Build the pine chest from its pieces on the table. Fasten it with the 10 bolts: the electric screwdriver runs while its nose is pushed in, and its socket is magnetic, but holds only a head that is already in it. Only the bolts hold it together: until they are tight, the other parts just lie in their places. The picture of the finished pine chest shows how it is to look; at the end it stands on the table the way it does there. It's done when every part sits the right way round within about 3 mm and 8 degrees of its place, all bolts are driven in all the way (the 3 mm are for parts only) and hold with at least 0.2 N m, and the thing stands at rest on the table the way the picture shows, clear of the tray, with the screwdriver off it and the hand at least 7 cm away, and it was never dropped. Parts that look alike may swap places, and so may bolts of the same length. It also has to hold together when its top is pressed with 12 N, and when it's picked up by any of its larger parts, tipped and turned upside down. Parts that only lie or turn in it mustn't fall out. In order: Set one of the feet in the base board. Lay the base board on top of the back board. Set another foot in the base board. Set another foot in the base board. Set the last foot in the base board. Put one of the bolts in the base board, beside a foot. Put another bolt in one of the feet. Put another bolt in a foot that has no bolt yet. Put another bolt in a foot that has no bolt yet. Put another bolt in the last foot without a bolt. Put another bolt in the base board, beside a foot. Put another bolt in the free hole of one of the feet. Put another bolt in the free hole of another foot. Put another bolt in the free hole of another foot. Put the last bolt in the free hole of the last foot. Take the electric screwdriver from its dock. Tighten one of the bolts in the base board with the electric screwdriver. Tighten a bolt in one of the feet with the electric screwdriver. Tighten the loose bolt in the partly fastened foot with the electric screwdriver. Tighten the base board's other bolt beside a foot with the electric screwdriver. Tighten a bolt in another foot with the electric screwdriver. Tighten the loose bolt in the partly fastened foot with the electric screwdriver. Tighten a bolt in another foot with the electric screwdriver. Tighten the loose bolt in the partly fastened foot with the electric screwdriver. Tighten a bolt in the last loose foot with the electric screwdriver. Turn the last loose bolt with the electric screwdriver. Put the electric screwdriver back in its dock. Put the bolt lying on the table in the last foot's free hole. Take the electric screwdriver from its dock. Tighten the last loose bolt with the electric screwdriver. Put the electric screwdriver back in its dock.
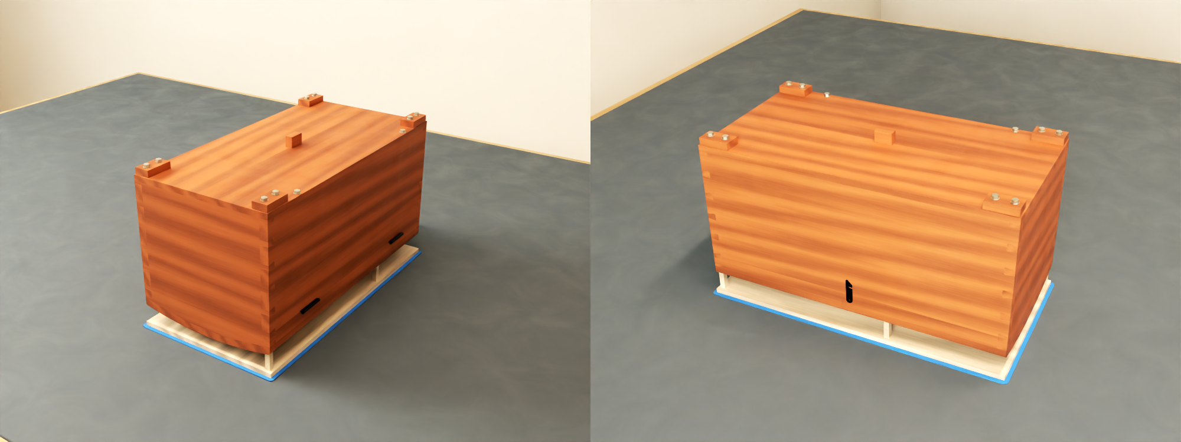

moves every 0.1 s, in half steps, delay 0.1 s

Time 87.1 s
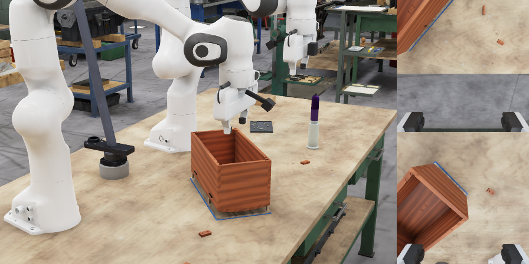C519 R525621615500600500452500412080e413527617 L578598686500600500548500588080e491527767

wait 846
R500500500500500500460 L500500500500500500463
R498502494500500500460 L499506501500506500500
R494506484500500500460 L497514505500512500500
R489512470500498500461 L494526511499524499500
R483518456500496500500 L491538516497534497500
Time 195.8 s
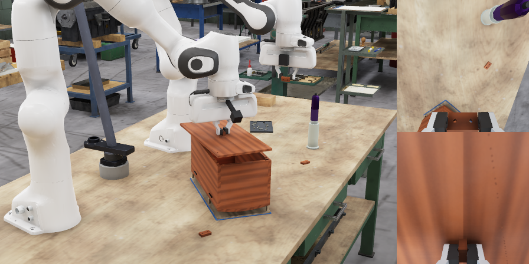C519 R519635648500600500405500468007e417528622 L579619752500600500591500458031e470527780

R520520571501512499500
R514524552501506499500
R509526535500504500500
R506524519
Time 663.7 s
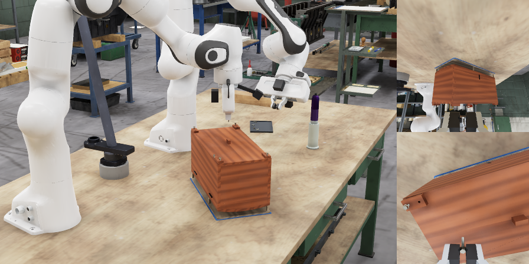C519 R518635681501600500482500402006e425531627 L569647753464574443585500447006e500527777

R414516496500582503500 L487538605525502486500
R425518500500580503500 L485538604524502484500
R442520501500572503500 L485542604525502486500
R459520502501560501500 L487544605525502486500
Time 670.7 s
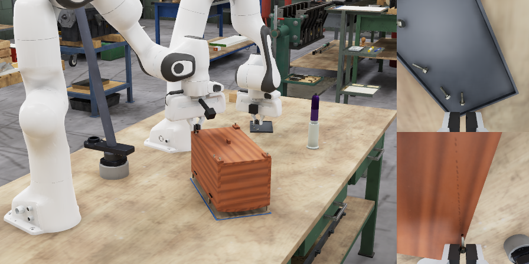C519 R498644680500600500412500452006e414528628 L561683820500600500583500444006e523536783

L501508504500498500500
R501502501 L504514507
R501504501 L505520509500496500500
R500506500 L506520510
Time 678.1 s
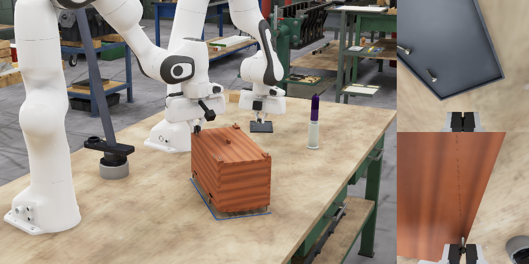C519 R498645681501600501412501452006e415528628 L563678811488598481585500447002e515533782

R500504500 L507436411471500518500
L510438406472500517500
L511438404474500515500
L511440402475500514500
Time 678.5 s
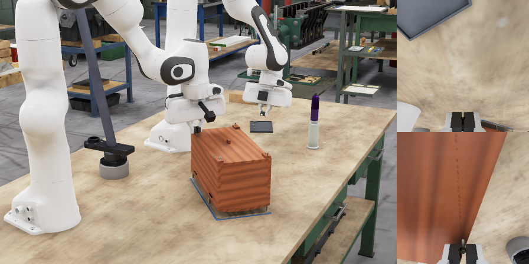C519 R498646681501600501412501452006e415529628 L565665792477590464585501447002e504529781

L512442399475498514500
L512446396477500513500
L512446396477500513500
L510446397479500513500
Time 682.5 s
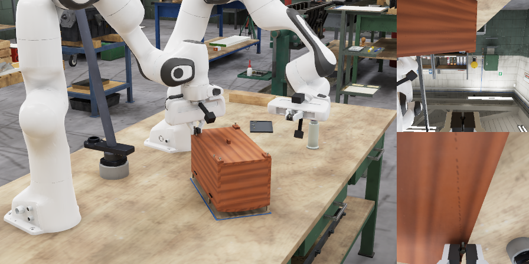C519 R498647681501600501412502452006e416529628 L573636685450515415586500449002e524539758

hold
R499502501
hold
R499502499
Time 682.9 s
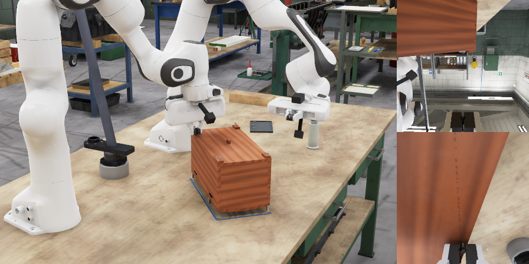C519 R498647681501600501412502452006e416529628 L573636685450515415586500449002e524539758

hold
R501502499
hold
R501502501
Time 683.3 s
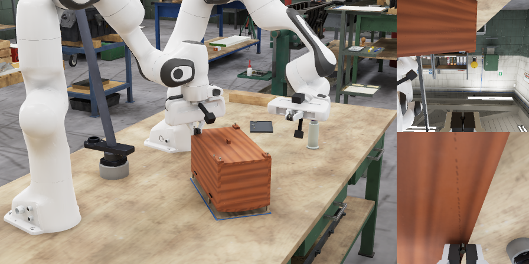C519 R498647681501600501412502452006e416529628 L573636685450515415586500449002e524539758

hold
hold
R500502500
hold
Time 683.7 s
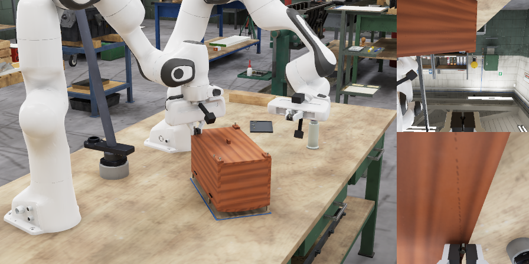C519 R498647681501600501412501452006e416529628 L573636685450515415586500449002e524539758

hold
hold
hold
hold
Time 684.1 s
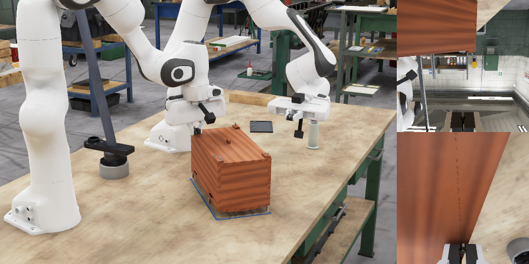C519 R498647681501600501412502452006e416529628 L573636685450515415586500449002e524539758

hold
hold
hold
hold
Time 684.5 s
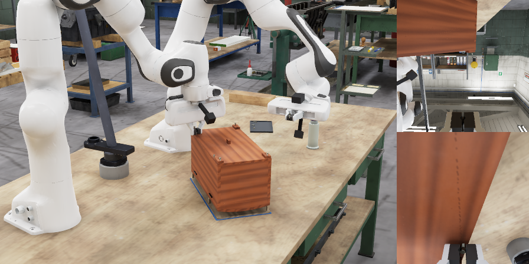C519 R498647681501600501412502452006e416529628 L573636685450515415586500449002e524539758

hold
hold
hold
hold
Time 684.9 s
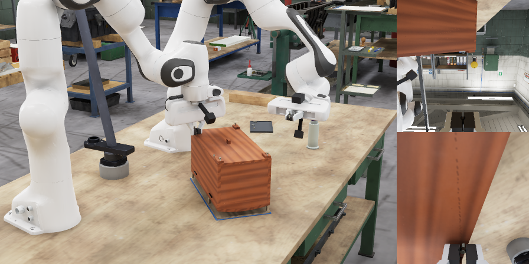C519 R498647681501600501412502452006e416529628 L573636685450515415586500449002e524539758

hold
hold
hold
R500502500500500500514
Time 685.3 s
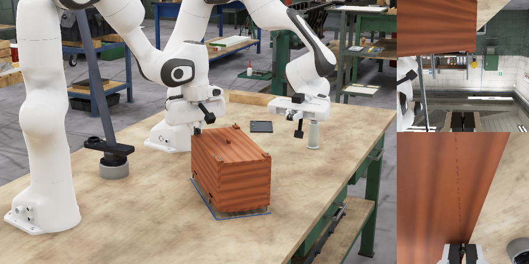C519 R498647681501600501412502452006e416529628 L573636685450515415586500449002e524539758

R500502500500500500505
hold
hold
hold
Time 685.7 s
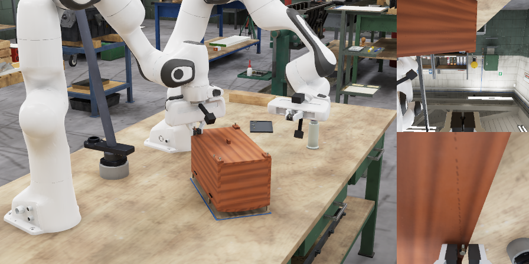C519 R498648681501600501412502452011e417529628 L573636685450515415586500449002e524539758

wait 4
R500496500
R500494500
R500488500500498500500
R501484499500496500500
R510474496500486500500
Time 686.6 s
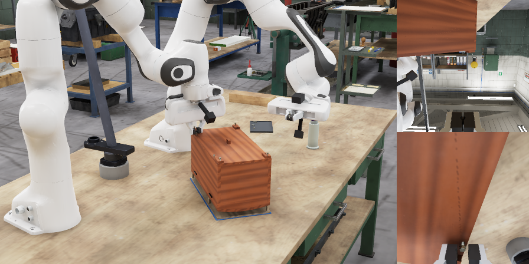C519 R498646681501600501413502451011e415528628 L573636685450515415586500449002e524539758

R519468491500474500500
R535464491500460500500
R547464490499446501500
R569466490499432501500
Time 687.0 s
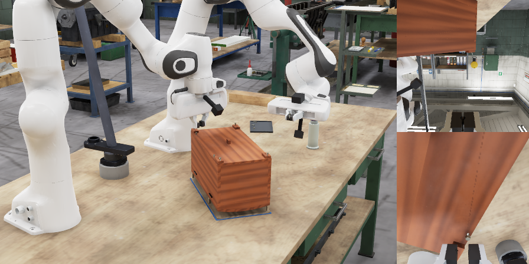C519 R503639679501600501426502432011e415528627 L573636685450515415586500450002e524539758

R583468491500422500500
R598474496500418500500
R606478505499416499500
R610482509499416499500
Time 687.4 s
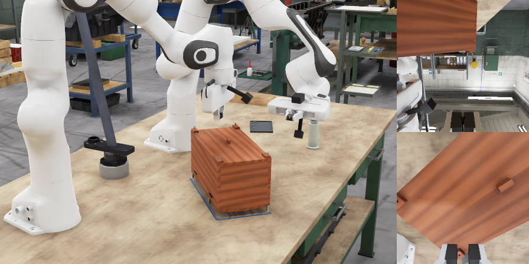C519 R521633678500600501476501403011e428532626 L573636685450515415586500450002e524539758

R611482511499416499500
R612484515500416500500
R612486521501416499500
R609486521501416499500
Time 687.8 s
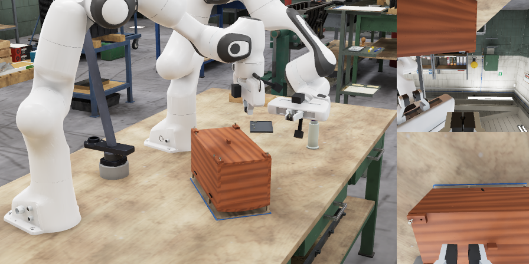C519 R545629680499600500539500408011e447543626 L573636685450515415586500450002e524539758

R601488520500420497500
R588492518500430497500
R574496517500440497500
R554500513500454497500
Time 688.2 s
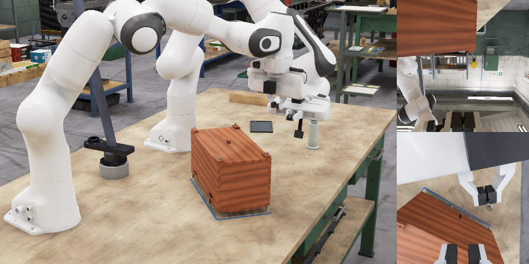C519 R565626683500600500582500443011e462558629 L573636685450515415586500450002e524539758

R538502512499468499500
R522502507499484499500
R510504505500494500500
hold
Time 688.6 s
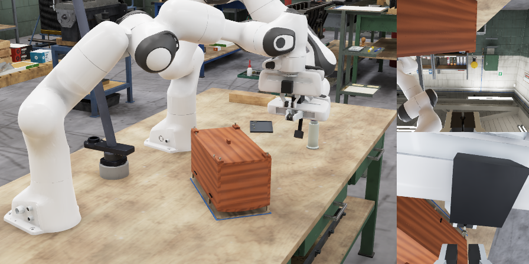C519 R573627685500600500592500461011e466565631 L573636685450515415586500449002e524539758

hold
hold
hold
hold
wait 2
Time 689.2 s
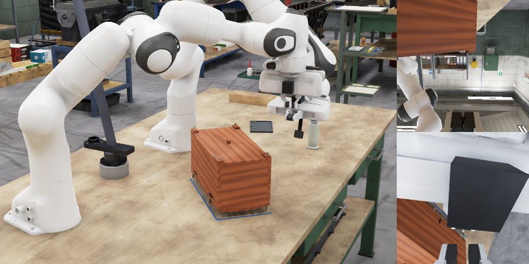C519 R573627685500600500592500461011e466565631 L573636685450515415586500449002e524539758

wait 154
R500502500
R499506499
R497510497
R499516496
R500520497
R500520497
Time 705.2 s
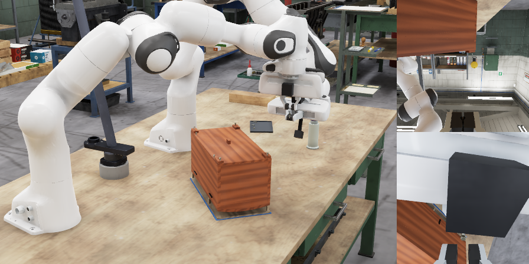C519 R573630685500600500592500461011e466565631 L573636685450515415586500450002e524539758

R499514499
R500510500
hold
R500502500
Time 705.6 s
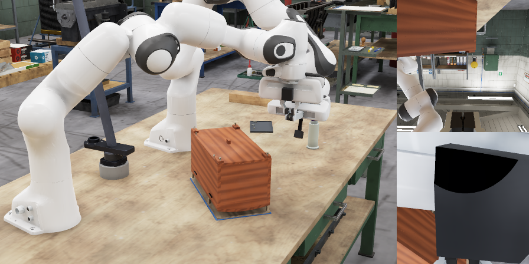C519 R573633684500600500592500461011e467566630 L573636685450515415586500449002e524539758

hold
hold
R500500500500500500489
hold
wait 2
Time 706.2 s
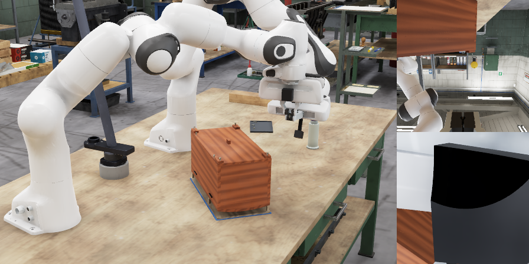C519 R573633684500600500592500461006e466566630 L573636685450515415586500450002e524539758

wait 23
L500500500500500500514
L500500500500500500508
hold
hold
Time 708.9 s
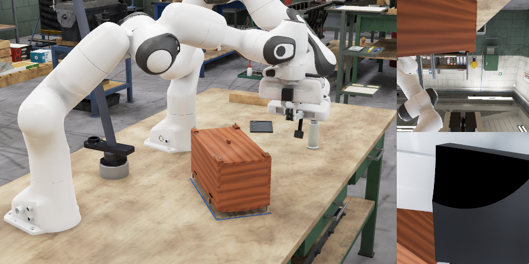C519 R573633684500600500592500461006e466566630 L573636685450515415586500450016e524539758

hold
hold
L501500501
L503500503
L505500512
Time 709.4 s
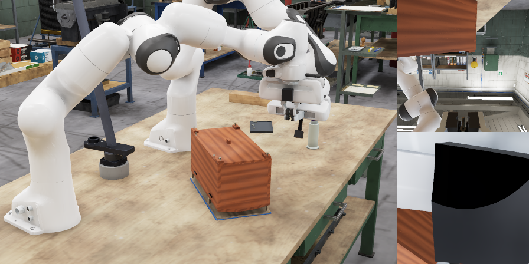C519 R573633684500600500592500461006e466566630 L573636685450515415586500450010e525539758

L507500520501500499500
R497498497 L509500532507498496503
R492496491500504500500 L507498544513496494503
R485494484501512499500 L505500560520494490503
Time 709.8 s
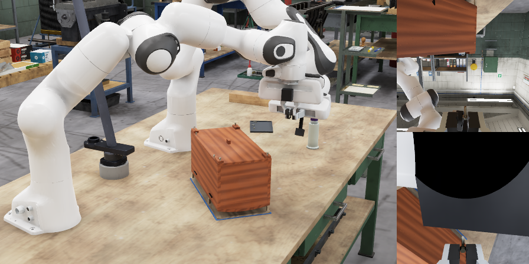C519 R572632683500600499592500460006e466564630 L574636691452520415587500451013e522537760

R476496473501522499500 L503504575525492486495
R465498461500532500500 L498508588531492483500
R453498451500542500500 L493516600535490482500
R444498440500550500500 L485522604538490482500
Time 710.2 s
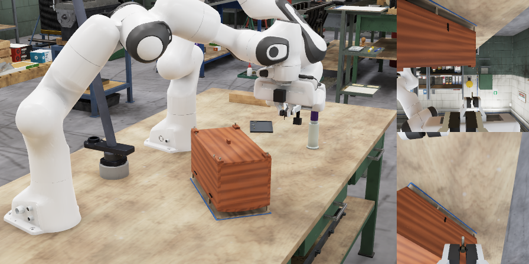C519 R565632676501600499580499440006e459554625 L574638709461543418590500457006e511531767

R436502431501558501500 L484528608536492484500
R428506425501562501500 L485532607535492485500
R425504422501564501500 L485536607532492488500
R424502423500564503500 L484538605530492489500
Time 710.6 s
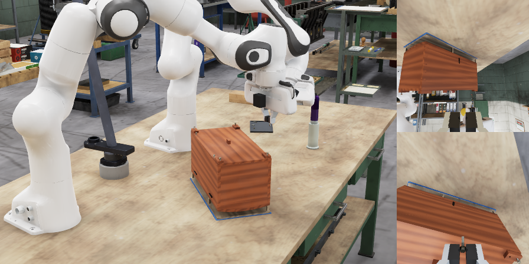C519 R550633661501600500546500411006e444541620 L571645732472565429593500463006e500527774

R424504420500564503500 L485542607530494489500
R425504422499566501500 L487542605530494489500
R427502423499568501500 L487544605529494490500
R428504425500570503500 L484544605530494492500
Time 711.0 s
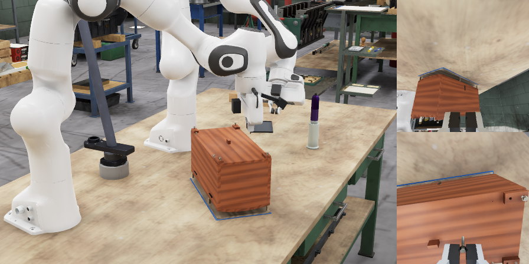C519 R534634645501600500497500400006e429532619 L568653755481579442595500468006e496527778

R431508428501572501500 L482544607529492493500
R436512434499576501500 L484544605527492492500
R445514442499576501500 L484546605527494492500
R456516454500572503500 L484546605529494493500
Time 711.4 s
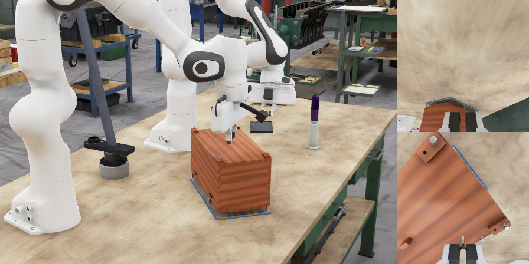C519 R520636631501600500444500417006e416528619 L565662777488590457596500473006e496527780

R465516464500562503500 L484546605530492495500
R476516473499552501500 L484546605530492495500
R485518484500540500500 L485544607529492493500
R491516492500528500500 L485542607529492493500
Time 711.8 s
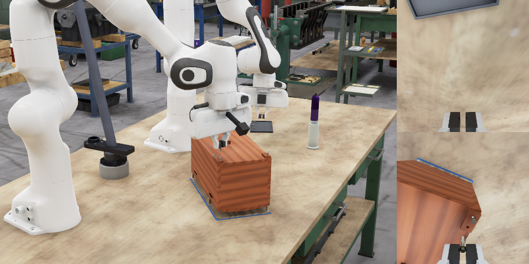C519 R515639625500600500416500446006e413527619 L562672799495597475598500478006e504529782

R496512496500514500500 L486542601530494495500
R499508499500506500500 L488540591527494497500
R500506500 L488536577524494497500
R500504500 L491530562519494497500
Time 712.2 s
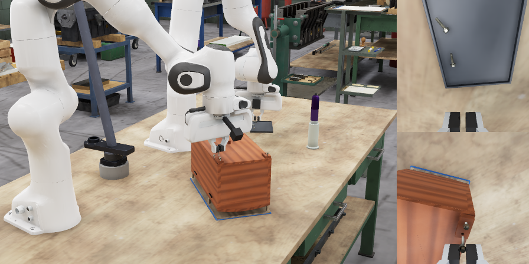C519 R514641624500600500412500452006e414528619 L559679818499600493599500483006e516533783

L492524542514496498500
L497518527
L499512511504500499500
L500508506
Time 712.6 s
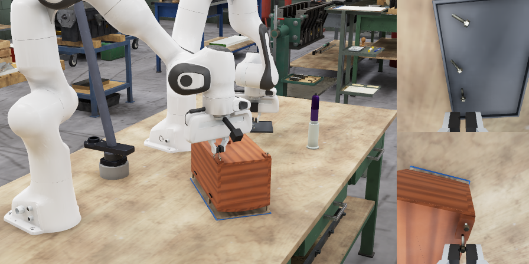C519 R514642624500600500412500452006e414528619 L558683825500600499599500485006e522536785

hold
hold
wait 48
L501502501501498501500
L501508504501494501500
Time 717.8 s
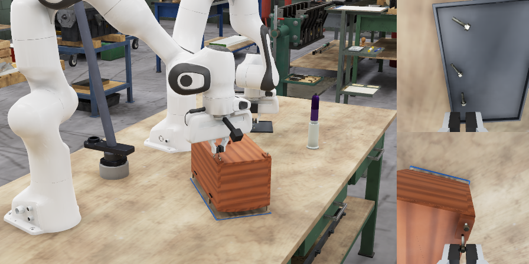C519 R514642624500600500412500452006e414528619 L558684825500600500599500485006e523536785

R500502503 L500514508500490500500
R500504503 L499520511500486500500
R499506501 L502520511500488500500
R500506500 L501520507500490500500
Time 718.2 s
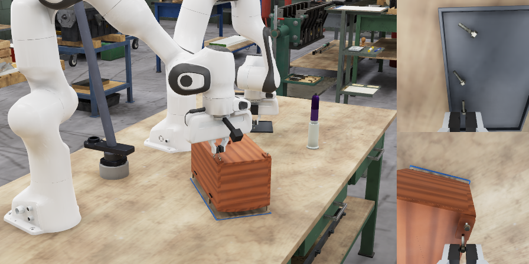C519 R514642624500600500412500452006e415528619 L558687827499600500600501492006e527539787

R500508500 L501514504
R500508500 L501508501
L500504503
R499508499
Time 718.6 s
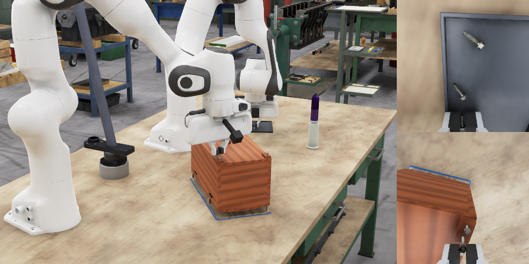C519 R514643625500600500412500452006e415528619 L559689828500600500600500496006e529541789

hold
hold
hold
hold
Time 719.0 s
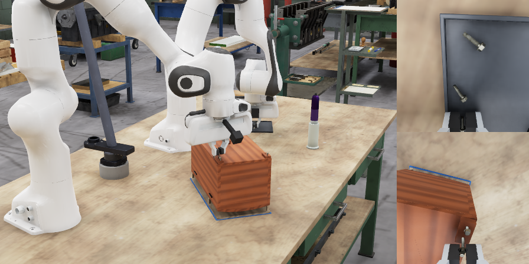C519 R514643624500600500412500452006e415528619 L558690828500600500600500496006e529541789

hold
hold
hold
hold
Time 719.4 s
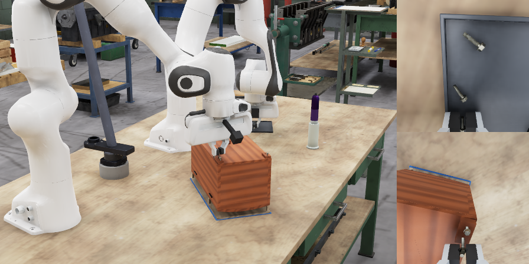C519 R514643624500600500412500452006e415528619 L558690828500600500600500496006e529541789

hold
R499504501
R499502501
R499498501 L500502500
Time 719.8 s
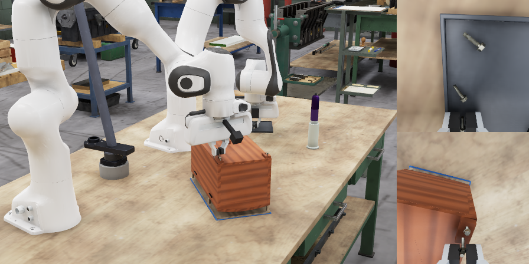C519 R514643624500600500412500452006e415528619 L558690828500600500600500496006e529541789

R500492500 L500502500500500500495
R500490500
R500492500
hold
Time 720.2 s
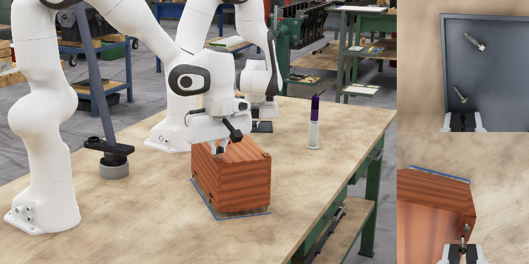C519 R514642625500600500412500452006e414528619 L558690828500600500600500496002e529541789

hold
hold
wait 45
L499496499
R501502499504500502500 L500492497497500500500
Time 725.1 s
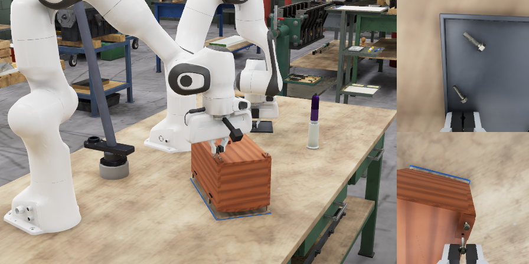C519 R514642625500600500412500452006e414528619 L558690828500600500600500496002e529541789

R501504499507500502500 L502484493494500500500
R501504499508500503500 L502478487489500499500
R500504500507500505500 L506468473482500500500
R500506500505500503500 L505462458476500503500
